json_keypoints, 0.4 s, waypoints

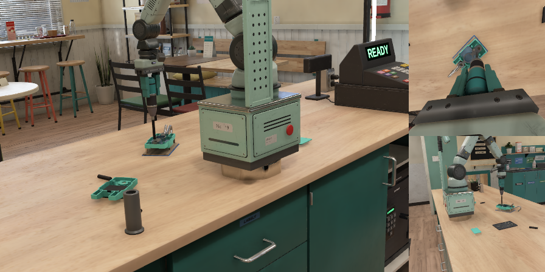R 409 46 224, 0 0 -100, 0 100 0, 37. Camera -1038 1251 552, 68 -69 -26, -72 -69 -5
{"arm": {"points": [409.4, 45.5, 343.7, 408.8, 17.3, 223.7, 409.0, 74.3, 223.8]}}

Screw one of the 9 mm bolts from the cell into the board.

{"arm": {"points": [407.2, 45.3, 344.2, 406.7, 35.5, 224.2, 406.8, 55.7, 224.3]}}
